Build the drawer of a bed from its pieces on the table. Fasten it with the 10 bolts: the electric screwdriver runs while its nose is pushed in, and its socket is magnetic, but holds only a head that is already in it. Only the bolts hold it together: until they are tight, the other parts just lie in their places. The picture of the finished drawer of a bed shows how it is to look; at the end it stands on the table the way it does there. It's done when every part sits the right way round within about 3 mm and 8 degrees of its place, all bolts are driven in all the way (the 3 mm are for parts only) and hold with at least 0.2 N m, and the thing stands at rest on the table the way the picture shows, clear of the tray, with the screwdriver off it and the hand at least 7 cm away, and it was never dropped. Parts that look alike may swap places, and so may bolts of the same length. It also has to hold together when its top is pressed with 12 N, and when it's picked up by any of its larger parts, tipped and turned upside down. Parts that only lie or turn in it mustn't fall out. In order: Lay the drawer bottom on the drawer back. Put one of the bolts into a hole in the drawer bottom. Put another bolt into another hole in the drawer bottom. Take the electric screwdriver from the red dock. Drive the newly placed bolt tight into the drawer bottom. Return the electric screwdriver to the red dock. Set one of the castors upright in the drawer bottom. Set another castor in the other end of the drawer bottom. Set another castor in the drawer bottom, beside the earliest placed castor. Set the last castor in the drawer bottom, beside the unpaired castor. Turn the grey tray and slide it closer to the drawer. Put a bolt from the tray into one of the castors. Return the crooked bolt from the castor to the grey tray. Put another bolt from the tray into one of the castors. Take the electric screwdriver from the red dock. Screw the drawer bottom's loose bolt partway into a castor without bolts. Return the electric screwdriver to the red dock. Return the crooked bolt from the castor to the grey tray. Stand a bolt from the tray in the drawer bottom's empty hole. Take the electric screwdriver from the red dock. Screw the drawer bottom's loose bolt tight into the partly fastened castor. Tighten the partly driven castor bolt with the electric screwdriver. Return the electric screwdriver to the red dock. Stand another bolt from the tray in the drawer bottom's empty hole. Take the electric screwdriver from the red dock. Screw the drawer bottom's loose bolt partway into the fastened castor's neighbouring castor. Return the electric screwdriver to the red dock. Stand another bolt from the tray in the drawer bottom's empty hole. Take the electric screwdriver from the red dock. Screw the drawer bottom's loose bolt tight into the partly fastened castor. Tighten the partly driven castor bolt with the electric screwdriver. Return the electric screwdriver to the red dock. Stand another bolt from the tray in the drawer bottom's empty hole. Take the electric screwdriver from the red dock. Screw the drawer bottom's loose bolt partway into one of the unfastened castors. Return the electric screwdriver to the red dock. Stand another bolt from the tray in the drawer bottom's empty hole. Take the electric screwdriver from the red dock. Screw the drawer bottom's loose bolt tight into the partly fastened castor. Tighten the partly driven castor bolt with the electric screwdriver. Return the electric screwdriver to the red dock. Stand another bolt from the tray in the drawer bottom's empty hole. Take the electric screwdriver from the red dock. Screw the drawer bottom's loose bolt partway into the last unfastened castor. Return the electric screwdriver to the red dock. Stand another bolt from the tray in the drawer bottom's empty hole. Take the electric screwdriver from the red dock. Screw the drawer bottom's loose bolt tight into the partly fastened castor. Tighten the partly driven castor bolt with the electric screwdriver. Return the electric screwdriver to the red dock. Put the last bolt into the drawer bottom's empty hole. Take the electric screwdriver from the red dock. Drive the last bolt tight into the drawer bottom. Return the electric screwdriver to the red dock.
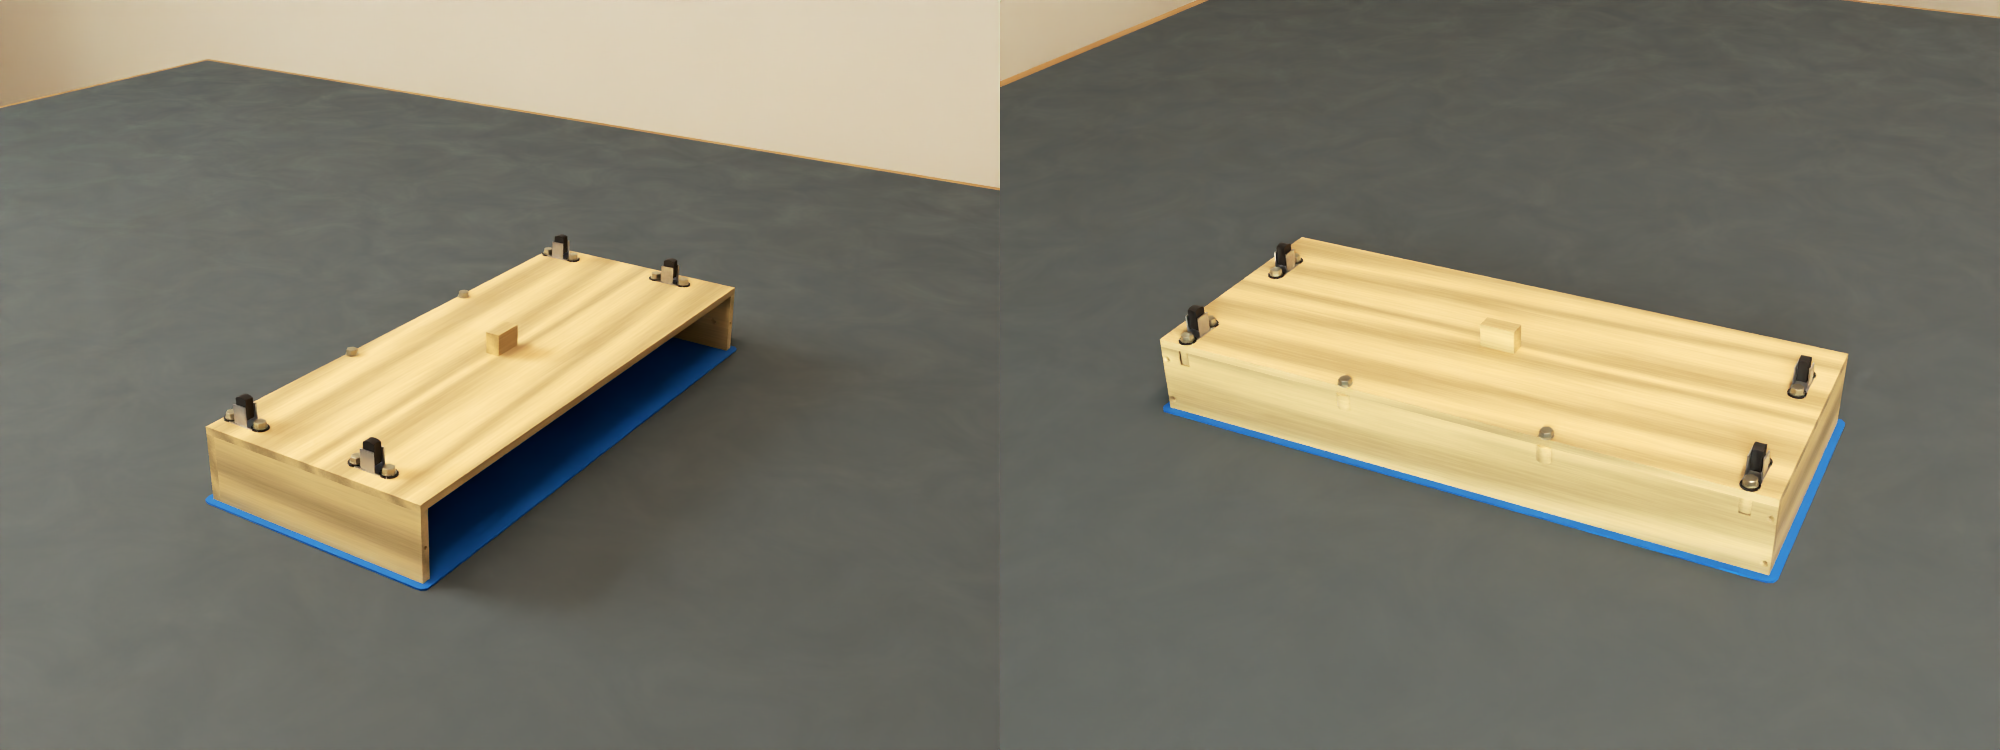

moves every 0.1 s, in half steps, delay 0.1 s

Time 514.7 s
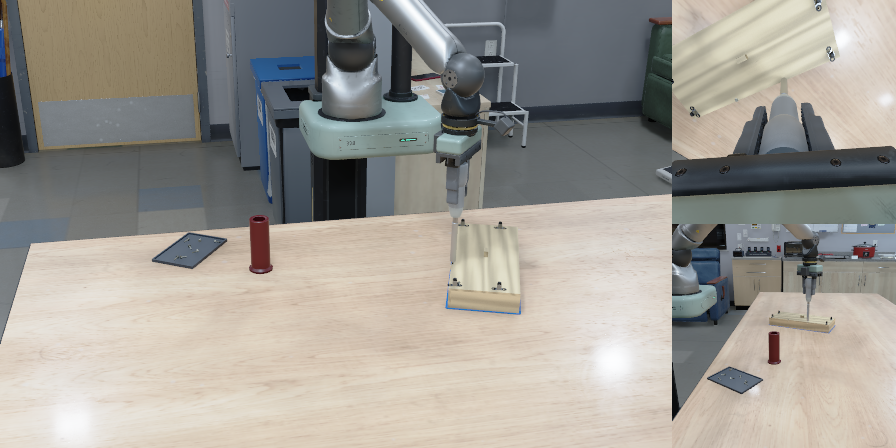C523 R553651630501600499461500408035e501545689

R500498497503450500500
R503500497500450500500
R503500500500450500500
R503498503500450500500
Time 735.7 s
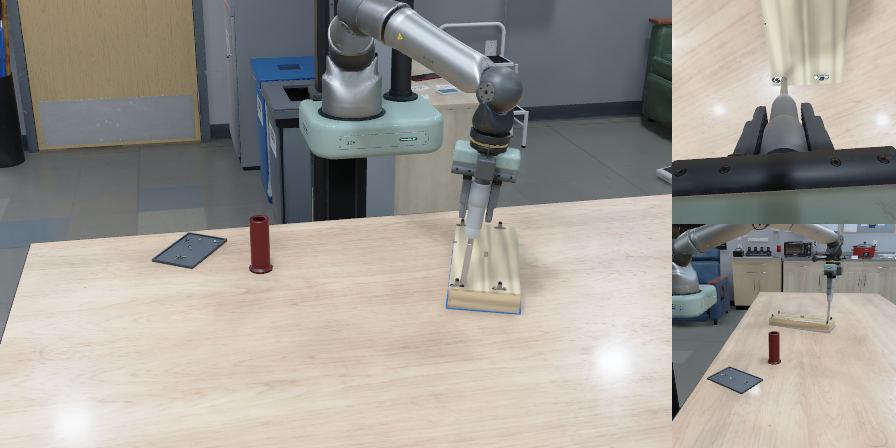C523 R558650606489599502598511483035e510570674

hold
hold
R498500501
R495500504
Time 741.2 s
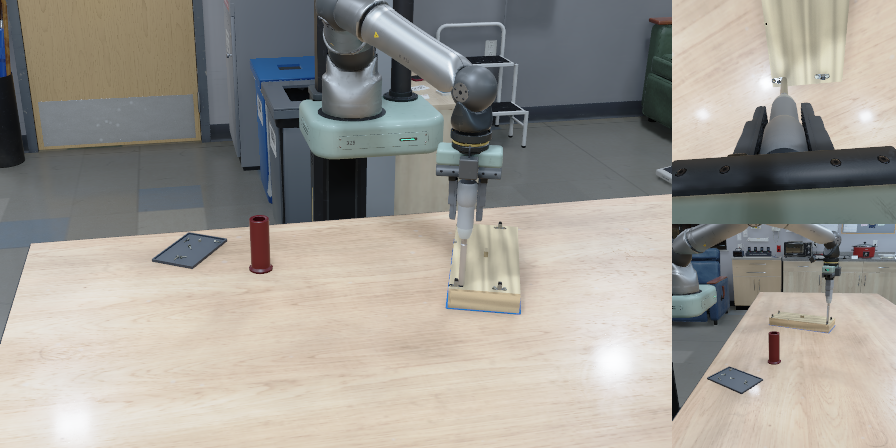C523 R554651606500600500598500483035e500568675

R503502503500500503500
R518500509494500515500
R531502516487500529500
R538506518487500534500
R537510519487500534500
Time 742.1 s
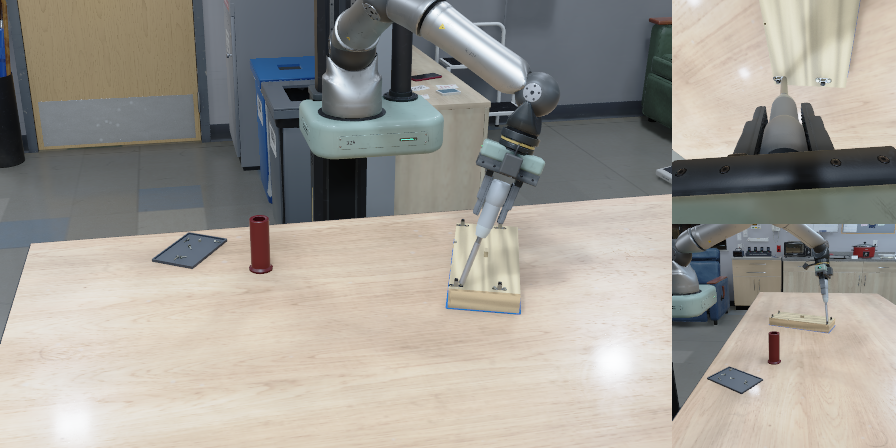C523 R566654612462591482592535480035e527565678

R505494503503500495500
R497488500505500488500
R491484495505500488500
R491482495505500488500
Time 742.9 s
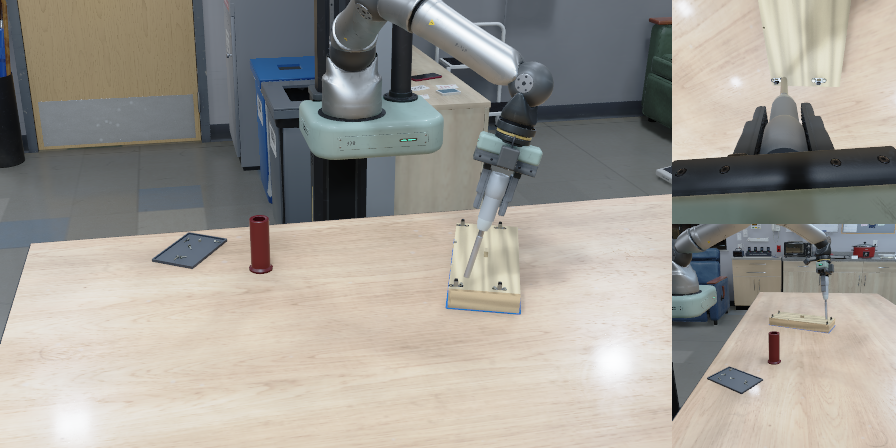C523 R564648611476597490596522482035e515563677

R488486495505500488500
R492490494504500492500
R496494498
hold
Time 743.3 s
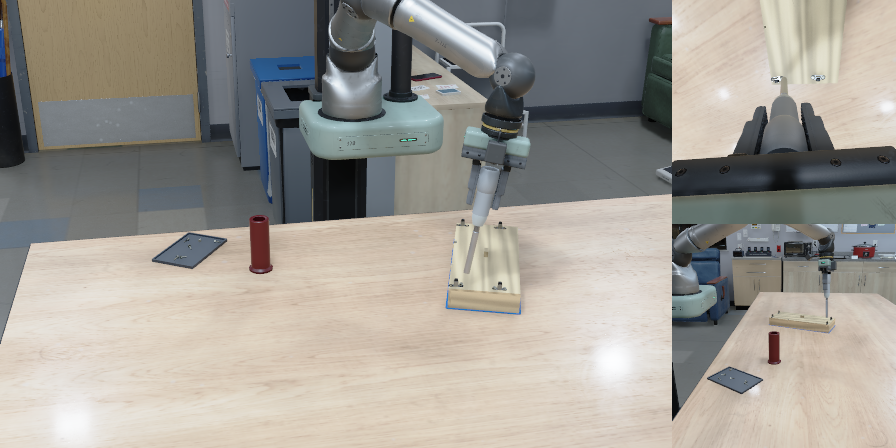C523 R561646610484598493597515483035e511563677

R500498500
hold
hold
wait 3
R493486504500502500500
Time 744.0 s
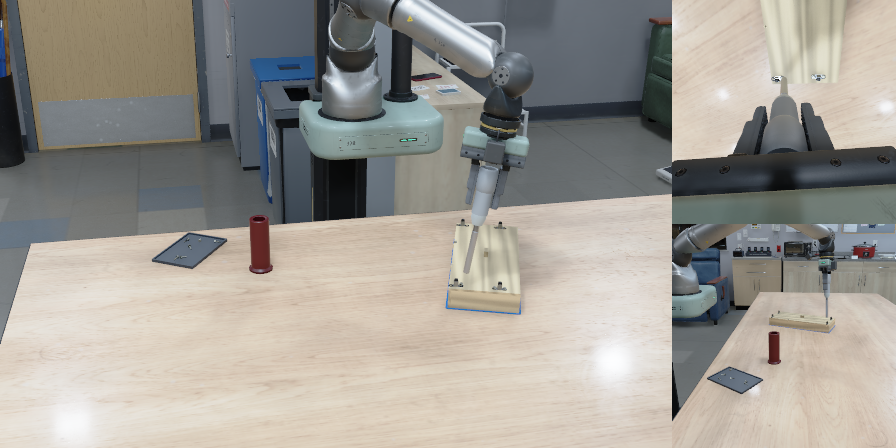C523 R561646610484598493597515483035e511563677

R482470507500506500500
R463464512502514499500
R443468516500524497500
R433474519500530497500
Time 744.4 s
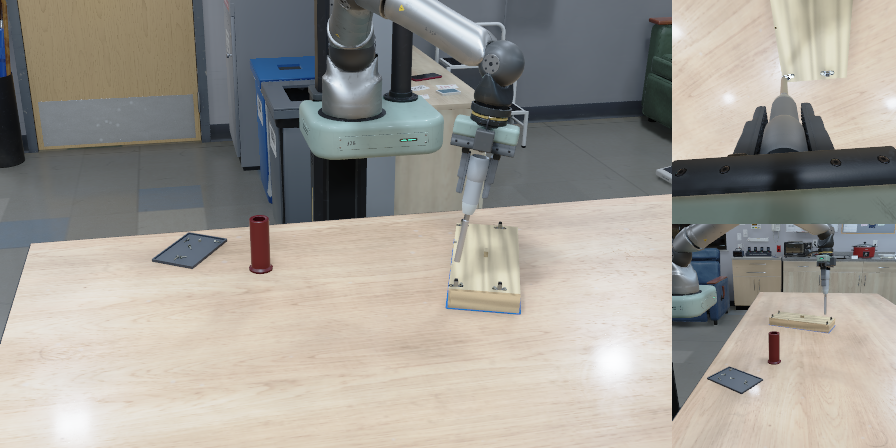C523 R555640612484599495596514475035e508559679

R433478519502534496500
R437484518502536496500
R436484519500536497500
R434484521500536497500e455476524
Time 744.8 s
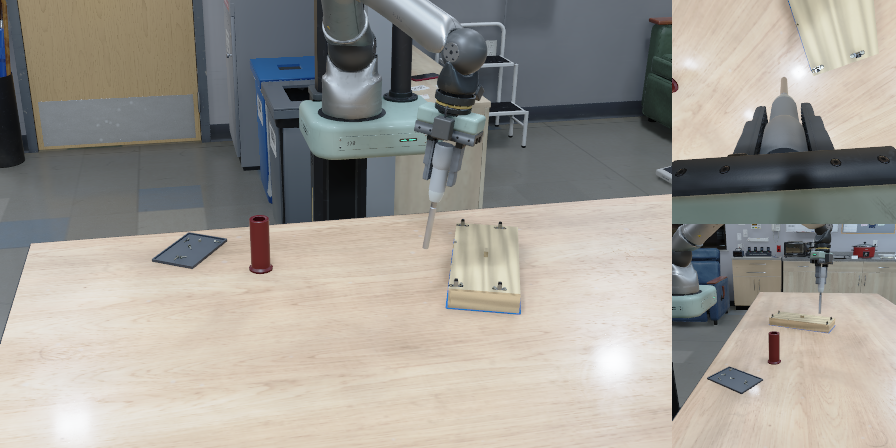C523 R539636616486599499585511448035e496549686

R434486521500536497500
R434488521502536496500
R435488522500536497500
R433490522500536497500
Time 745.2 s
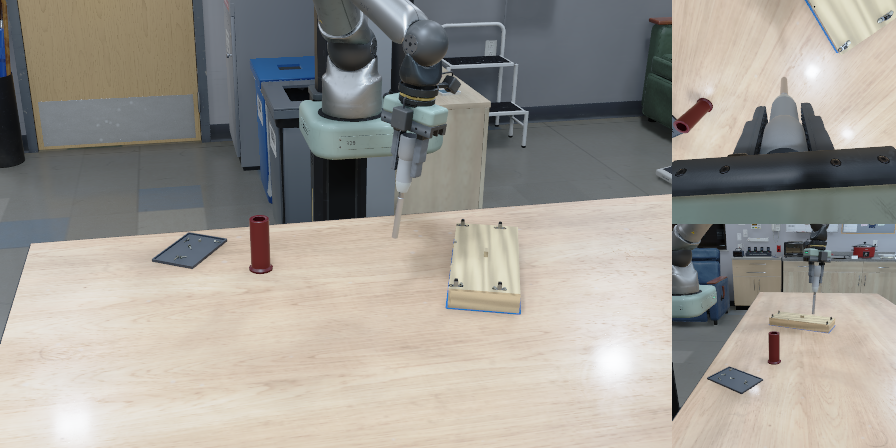C523 R526633620489599503570509429035e488545691

R434490521500536497500
R433490522497536497500
R434492523497536497500
R431490523500536497500
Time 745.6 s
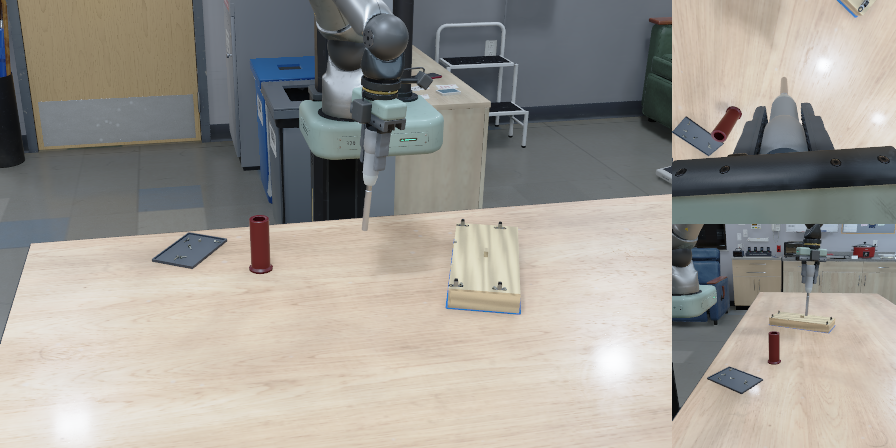C523 R509632626493600504544507411035e480538700

R430490522500536497500
R431490526497536497500
R434488526496536498500
R435490528499536498500
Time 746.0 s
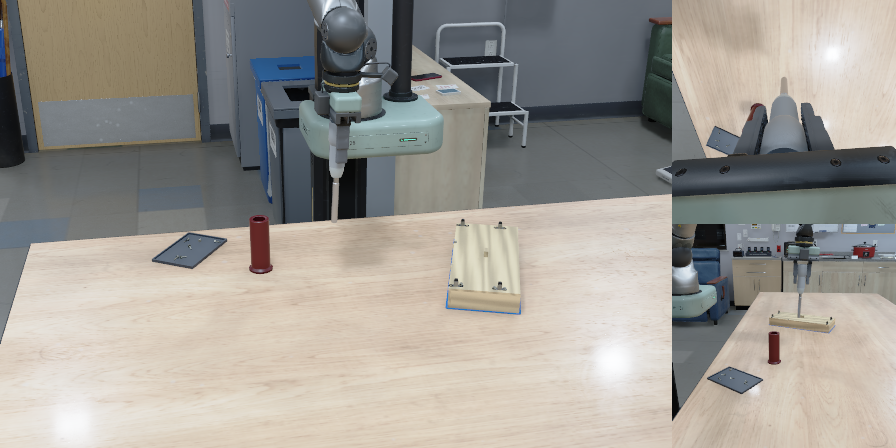C523 R496630630496600504522505402035e476535706

R432490528499536498500e477484538
R430488529499536498500
R432490530496536498500
R435492528496536498500
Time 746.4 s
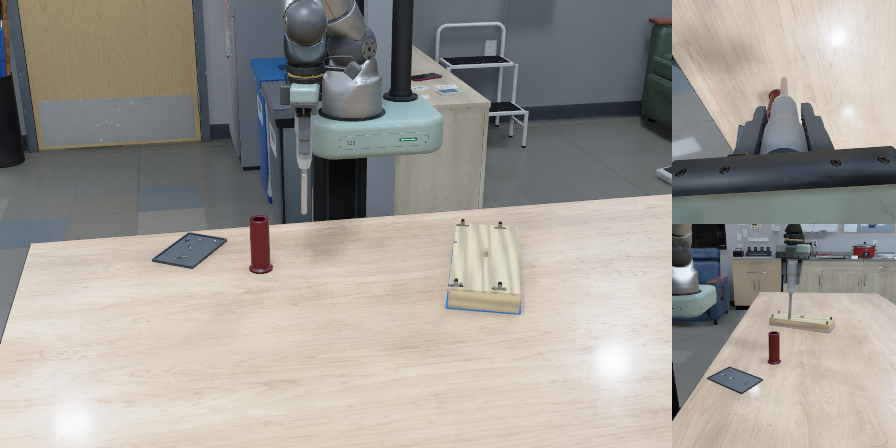C523 R479628637499600502490502401035e471530717

R433492529497534500500
R435496528499528498500
R438500528499522498500
R450508521498514501500
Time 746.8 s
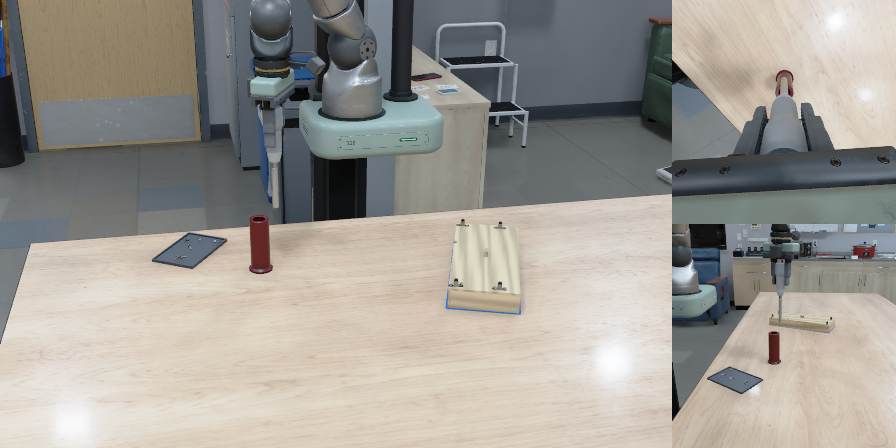C523 R466627643501600501470501405035e469527722

R469516513
R487514506
R494506502500500500500
hold
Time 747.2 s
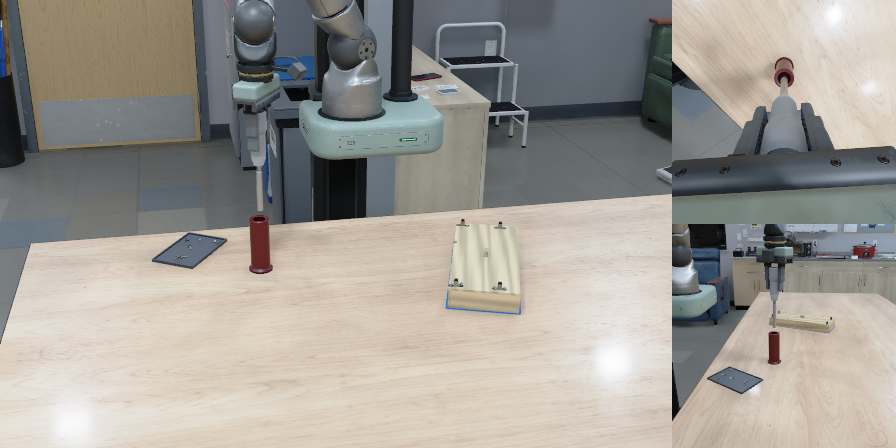C523 R460630645500600500466500406035e467528724

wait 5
R500506500
R501526502
R501546502
R500556500
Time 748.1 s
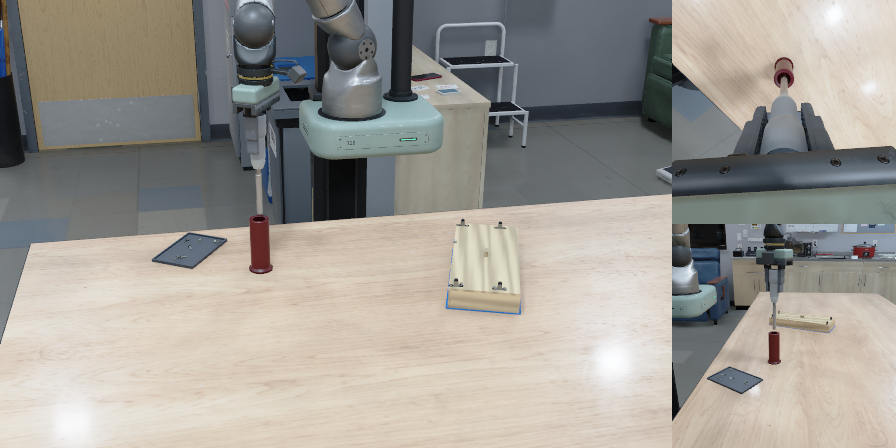C523 R460634645500600500466500406035e466529722

R498560501
R498558501
R501554502
R498548501
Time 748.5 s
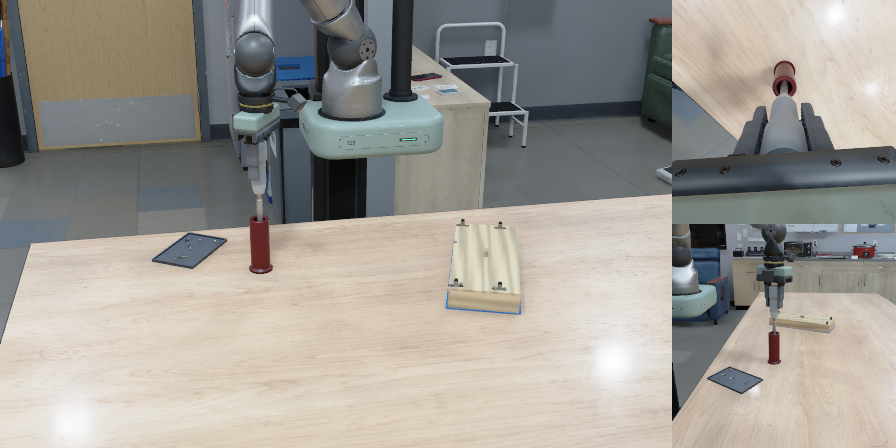C523 R460646645500600500466500406035e463533718

R498542501
R498534501
R500528500
R499522498e488514492
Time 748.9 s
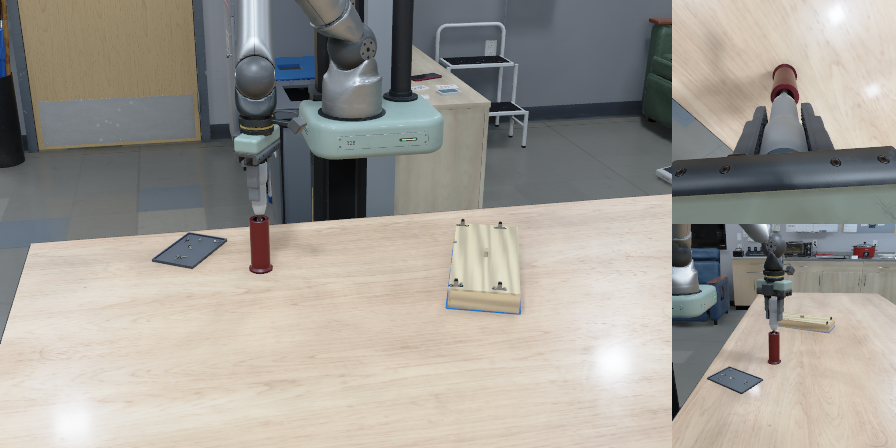C523 R460657646500600500466500406035e461538713

R500516500
R501510502
R501506502
hold
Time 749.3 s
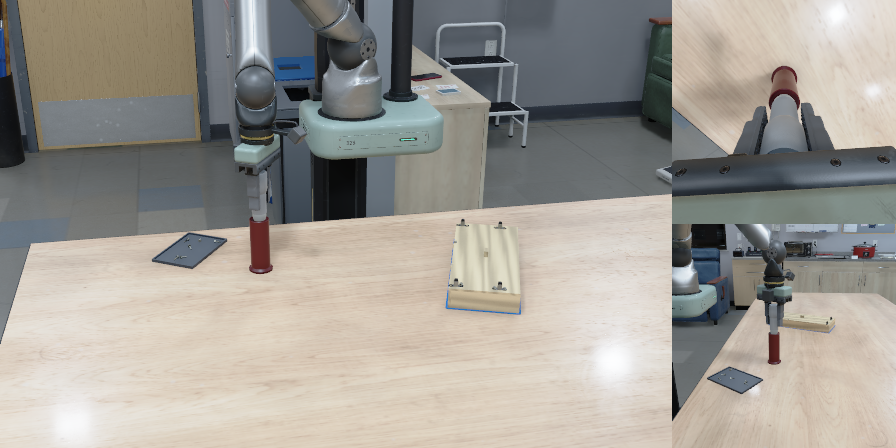C523 R459660646500600500466500406035e459540712

hold
hold
hold
R503500500502500499525
hold
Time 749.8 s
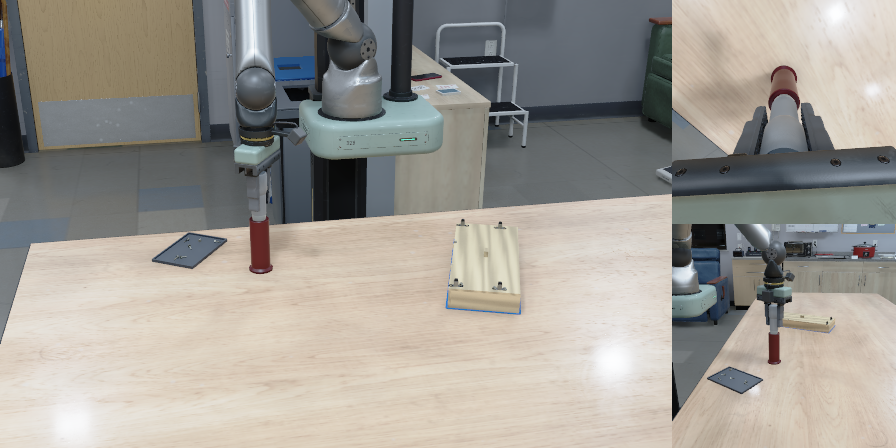C523 R459660646500600500466500406038e459540712

hold
hold
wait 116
R500498500
R500482500
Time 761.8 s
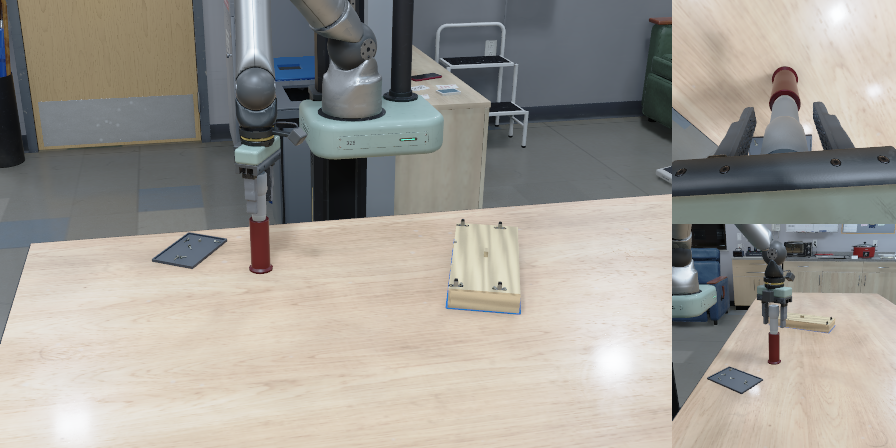C523 R460660646500600501466501406060e459540712

R501460502
R500434500
R500416500
R492414509500506503500
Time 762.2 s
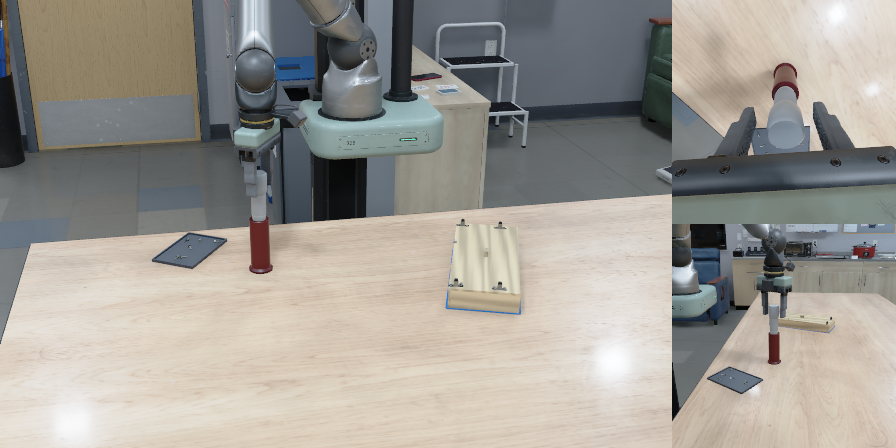C523 R460647646500600501466501406060e462534718

R484422521502514506500
R478448526504524507500
R475476526506530511476
R476490525509534511500
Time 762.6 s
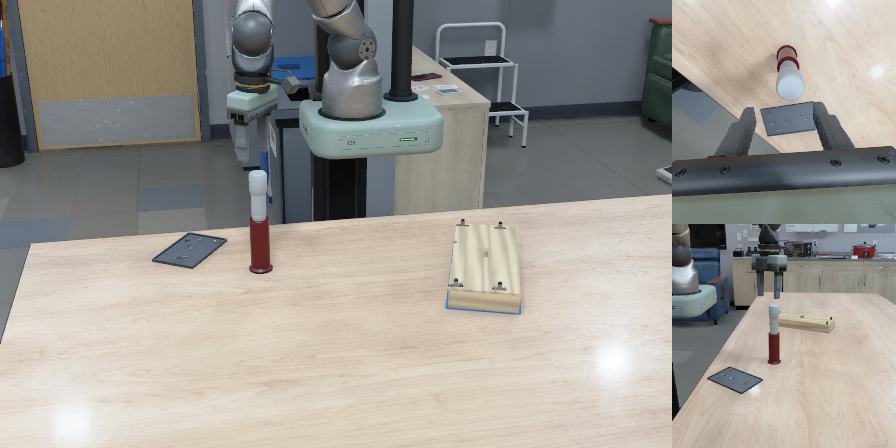C523 R455635651494600503451500413051e469527724

R481494521509534511500
R479496522509532511500
R479496522509532511500
R481496524510534510500
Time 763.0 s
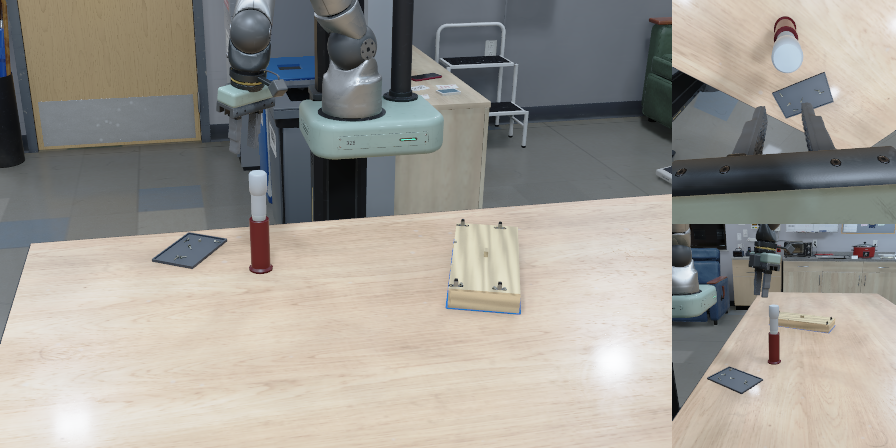C523 R450634656488599512430500428036e472526723

R481498524510534510500
R481500524509534508500
R482500522511532507500
R481500524514532507500e488512489
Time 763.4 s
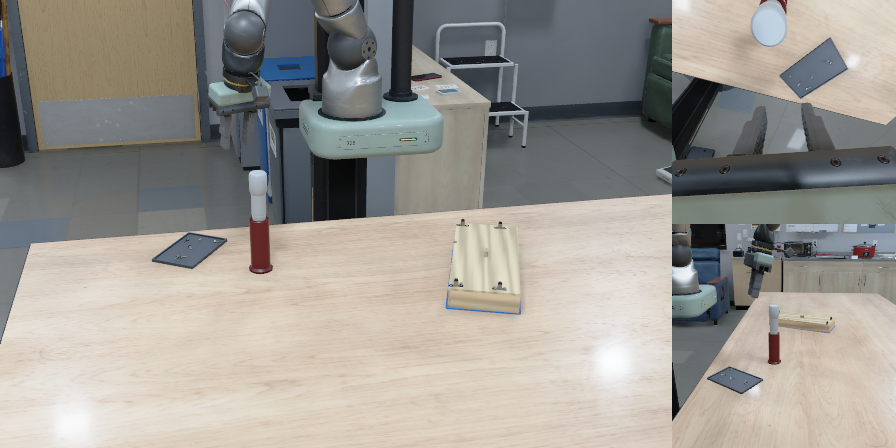C523 R446633661487597523414500449036e473527721

R481500524512534505500
R481502524512534505500
R481504521514532504500
R482508520513532503500
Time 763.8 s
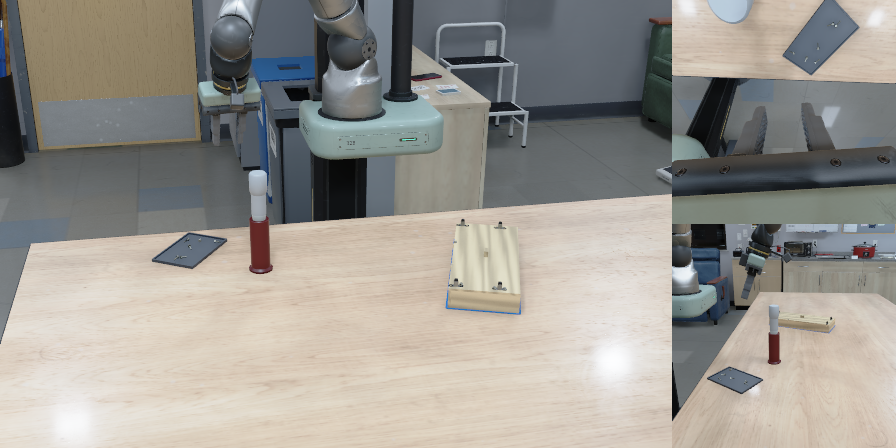C523 R442634666490593535404501472036e470530718

R484510521513534503500
R484510521514534501500
R484514518514532501500
R482516520514532501500
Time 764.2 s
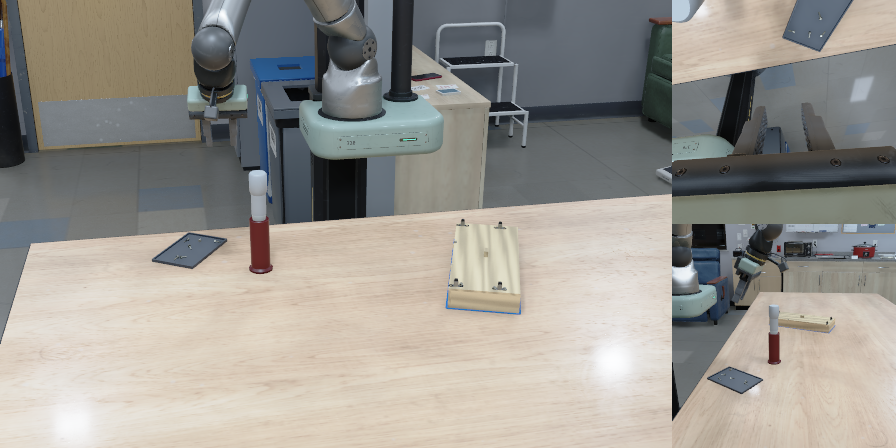C523 R438636671499589546400500498036e466534714

R486518517514534499500
R487522516513534497500
R487522513513532497500
R489522512513532497500
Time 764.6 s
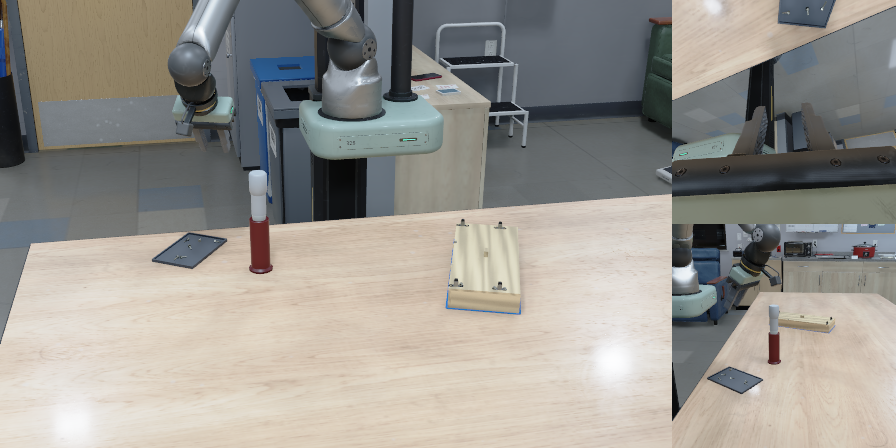C523 R435641674513584553403501523036e461541710

R490524510513532497500
R494516508507520496500
R500506503502506499500
hold
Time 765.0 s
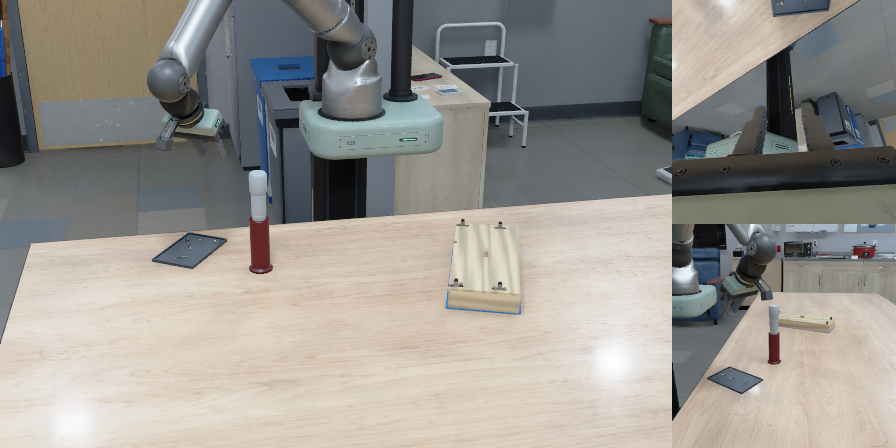C523 R434644676523580555408501538036e457545708

hold
hold
R498504501502506499500
R495514504506520498500
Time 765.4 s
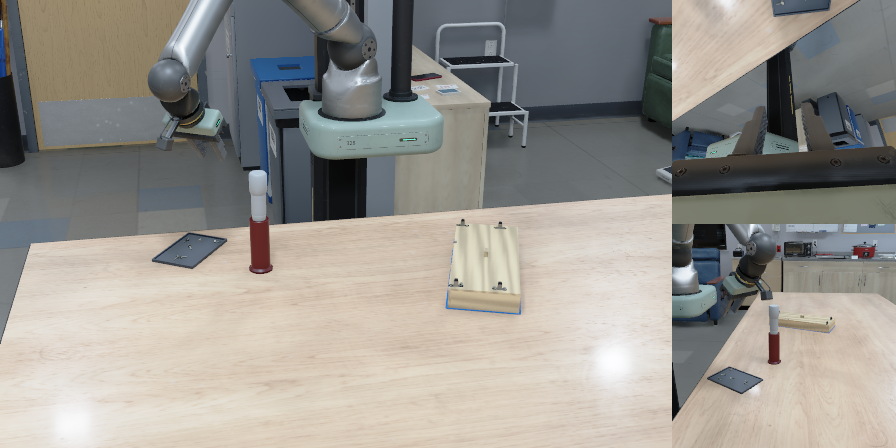C523 R434644676524580555408501540036e457546708

R494526505511530494500
R494530505512532493500
R494530505511532494500
R495528504509534492500
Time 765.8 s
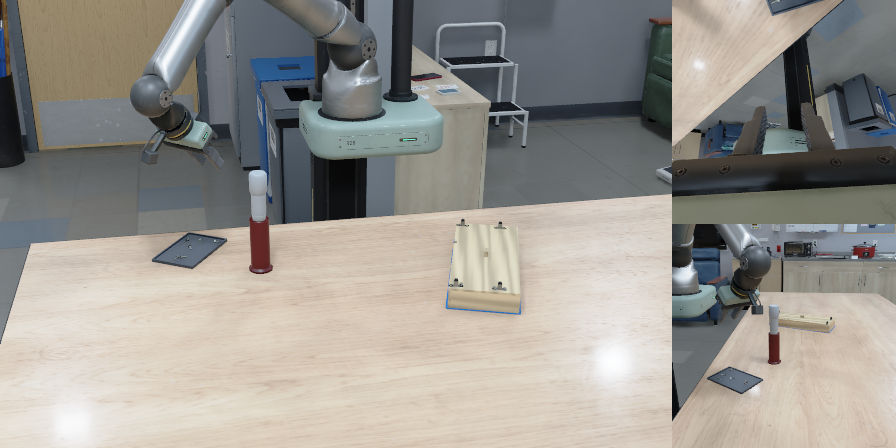C523 R433650677541574554420500560036e451554705

R497528503510534490500e461542503
R497530503510534490500
R498530501508534491500
R499530498508534491500
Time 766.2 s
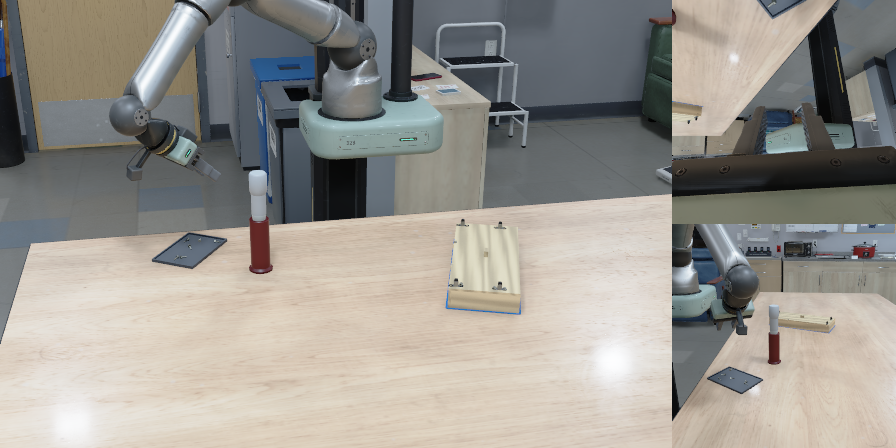C523 R433657677559567546438500579036e443563706

R499530498507534489500
R500530500505534488500
R500530500505532488500
R499530498505532488500
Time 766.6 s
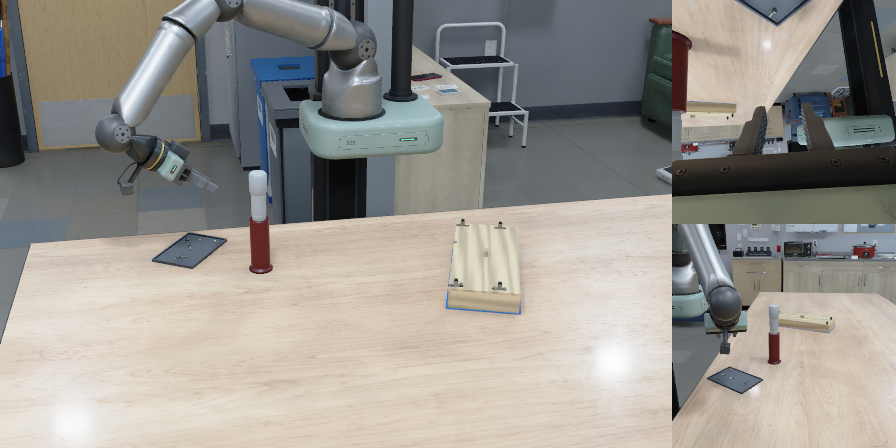C523 R432663677574559532460500592036e436571708

R499530498504534486500
R500530500503534487500
R500530500503534487500
R500528497501534486500
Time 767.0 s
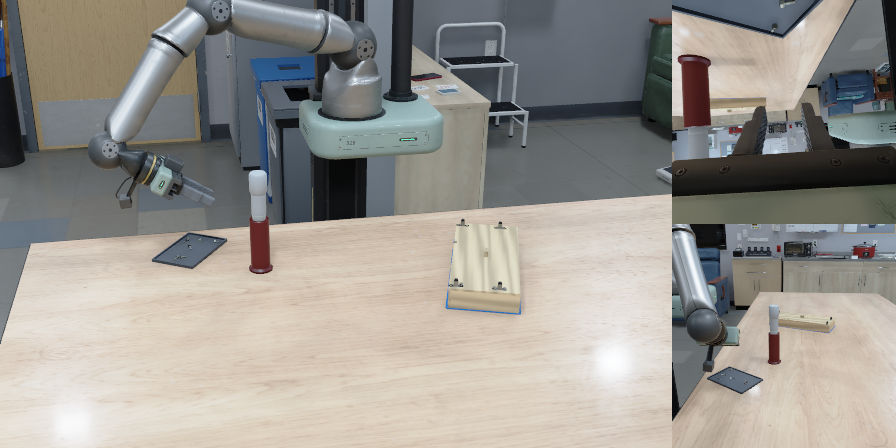C523 R432670677586550513485500599036e430578713

R499530498500534487500
R499532498500534487500
R500536500498530488500
R500542500498526491500
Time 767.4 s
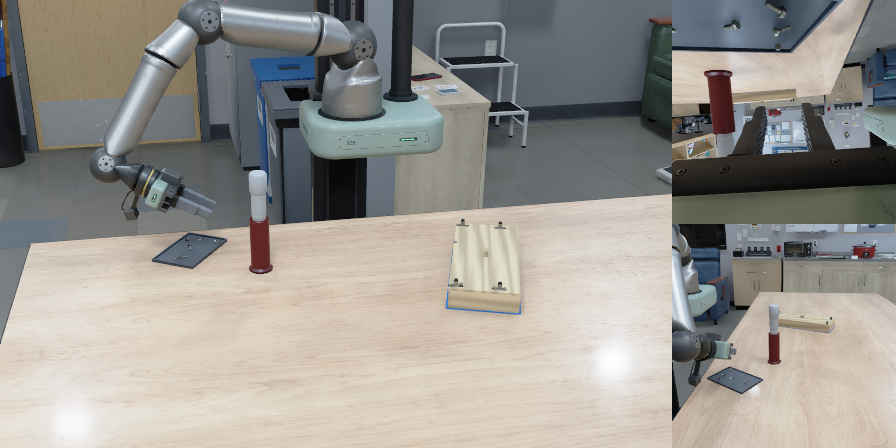C523 R432677676591541491510501599036e425585719

R502544499499520493500
R500540500499512496500
R500528500499506498500
R500514500
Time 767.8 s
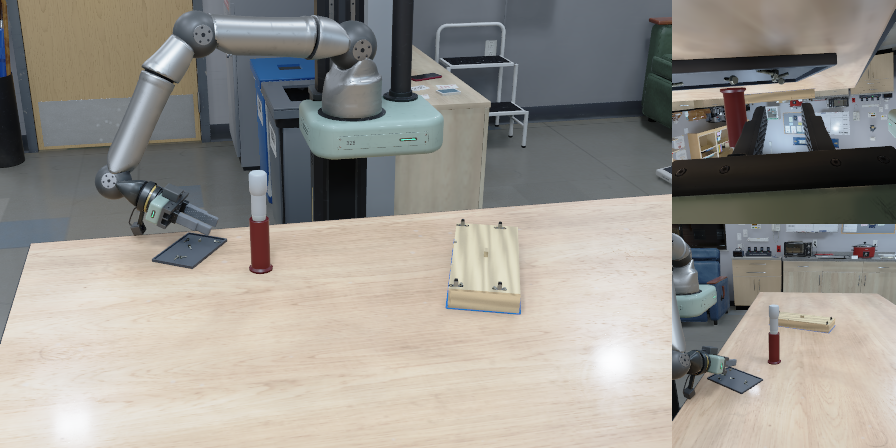C523 R432685676591537481520501598036e422592721

hold
hold
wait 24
R500504500500498500476
R504512499500492500500
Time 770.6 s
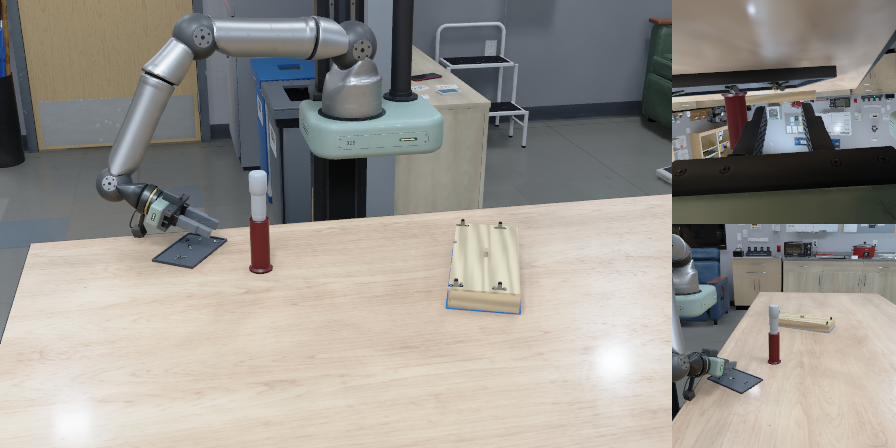C523 R432686676591538481520501598035e422592721

R507516499500490500500
R507512499500490500500
R503510500500492500500
R503514500
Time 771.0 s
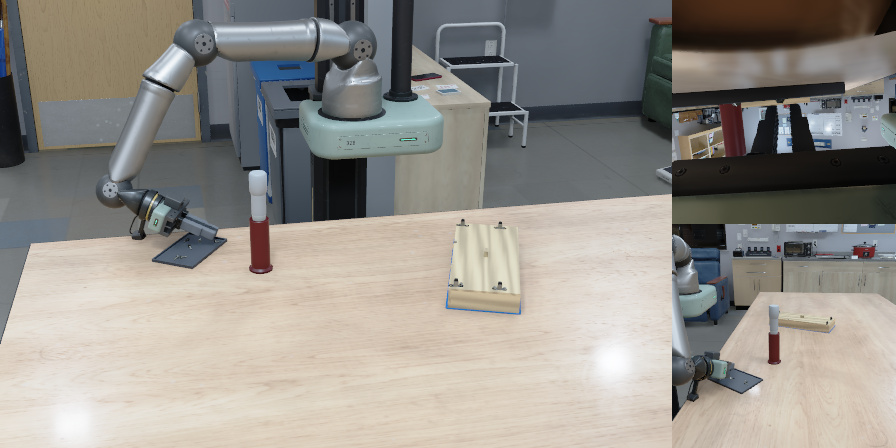C523 R434689676592538487513501599012e423596718

R502514499500498500500
R500510500
R500506500
hold
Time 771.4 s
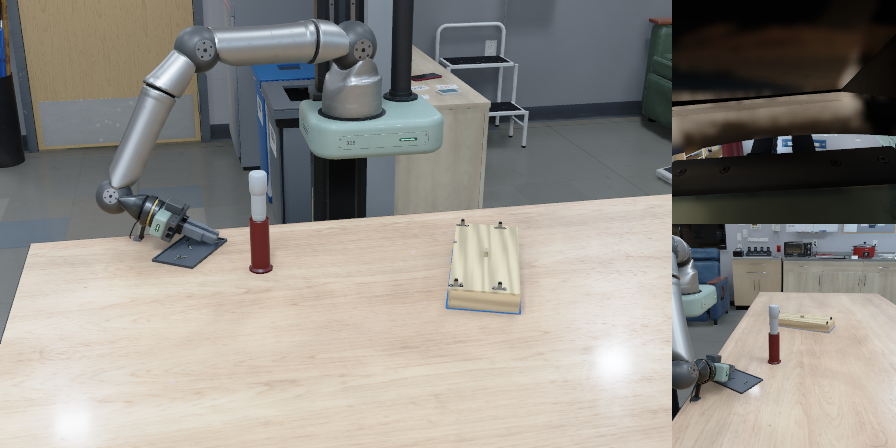C523 R434691676592538489512501599012e423598718

hold
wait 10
R502502499
hold
hold
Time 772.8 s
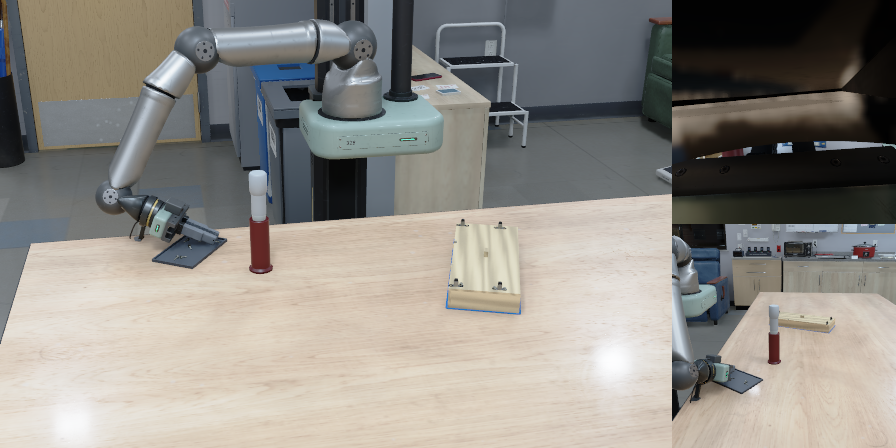C523 R434691676592537489512501599012e423598718

hold
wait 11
R498504501500500500488
hold
R500504500
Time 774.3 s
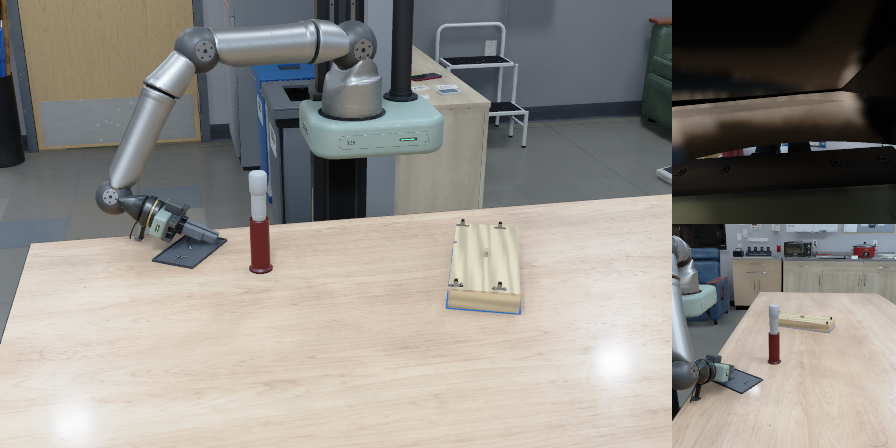C523 R434691676592537489512501599006e423599718

hold
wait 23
R501496502
R501476502
R500450500501500504500
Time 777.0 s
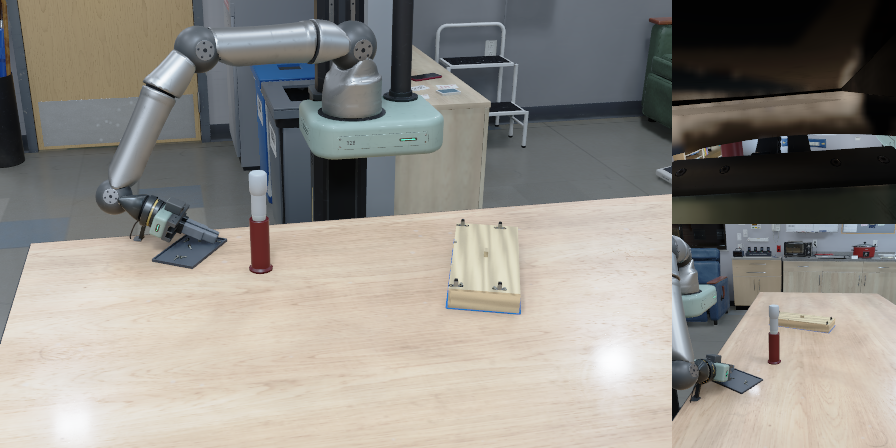C523 R434689676592537489512501599006e423596718

R502428499502500509500e509418511
R507418496501500514500
R516414494502500522500
R528416490504500527500
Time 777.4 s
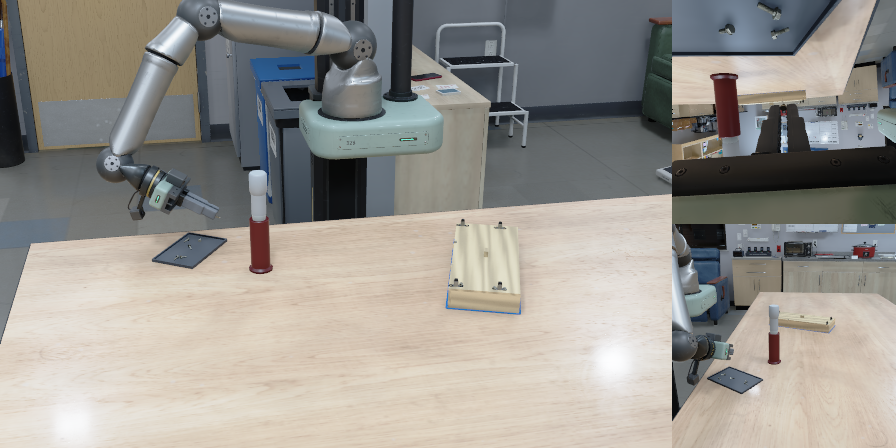C523 R436672675587548489512501599006e428574720

R543420483505500532500
R556430477505500532500
R565444472504500530500
R573456469503500532500
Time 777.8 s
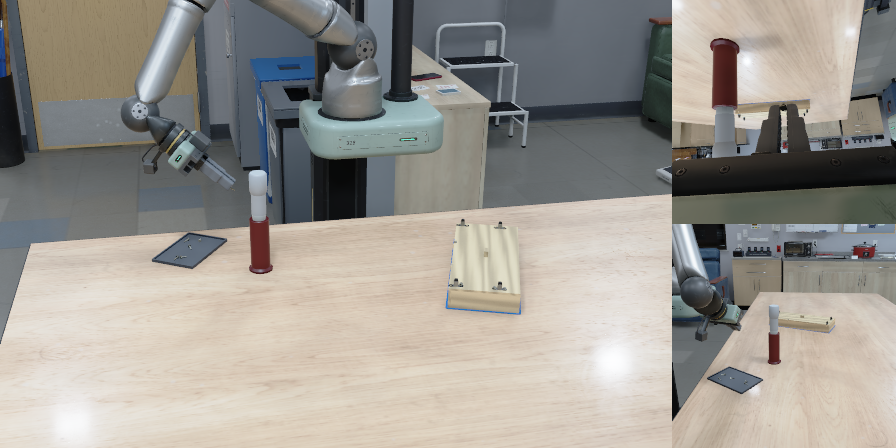C523 R448656671573568491512500599006e444548719

R581468467504500533500
R586480466504500533500
R586488466505500532500
R587494464505500532500
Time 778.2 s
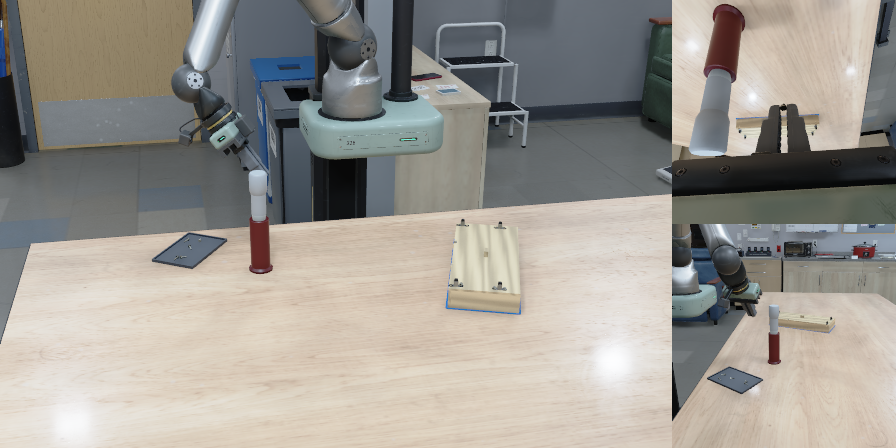C523 R466652663554584493512501599006e464533717

R586498463503500532500
R582500464503498532500
R579500464503494532500
R577498465501488530500
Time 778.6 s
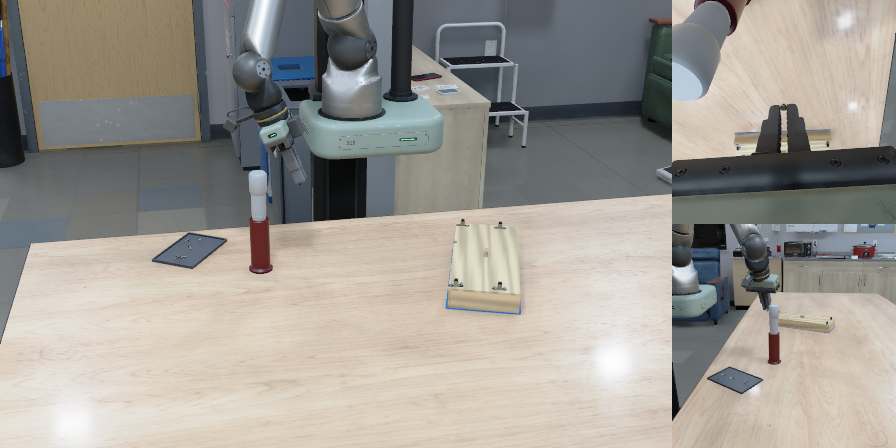C523 R484651655532595496510501599006e483527714

R574498467501482530500
R574498470502480527500
R574502473499478527500
R571504476497478528500
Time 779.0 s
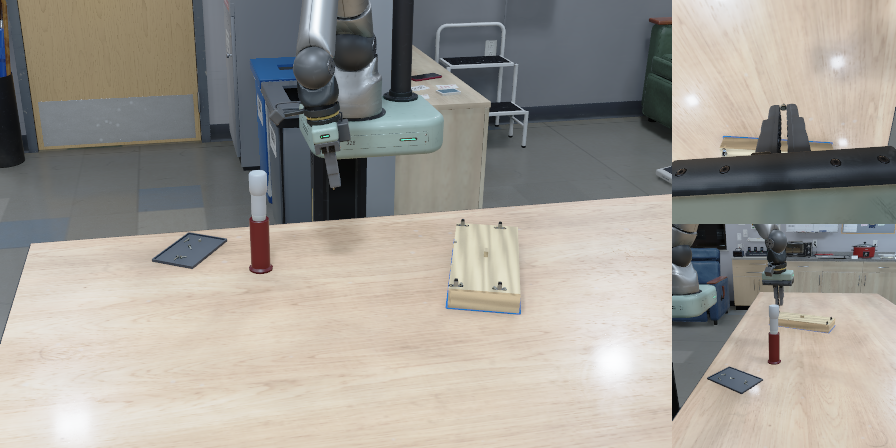C523 R501651649512599499495502600006e500526710

R572504474497480528500e571508486
R575502472496478527500
R578502469496478524500
R583502468497476518500
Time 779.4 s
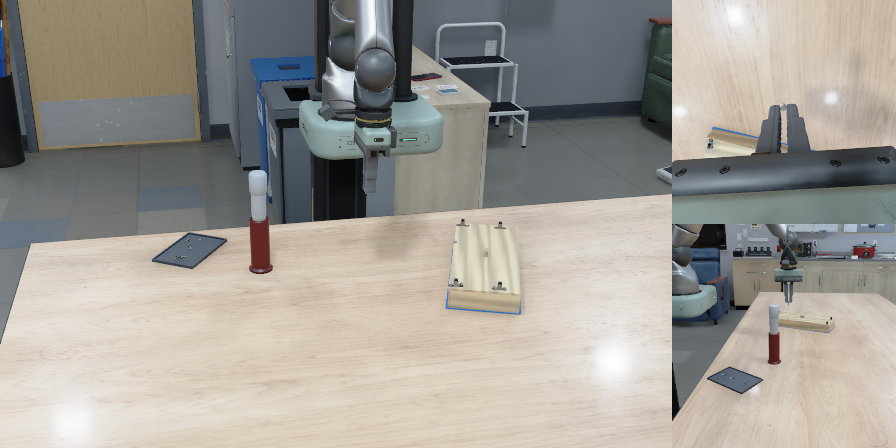C523 R517652643492600497478502598006e516528707

R589504466498474510500
R590506465498472501500
R590516465499472498500
R587530467500474500500
